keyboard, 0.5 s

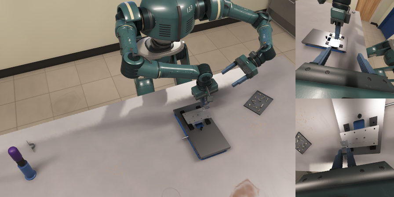R 270 965 832, 19 98 9, -91 21 -35, 14. L 389 901 927, -81 49 -31, -36 0 93, 82. Base. Camera 1091, 0 75 66, 100 0 0

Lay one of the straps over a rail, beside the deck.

R> d10 f33 s8 k3 j9 x13 L> d5 f5 w2
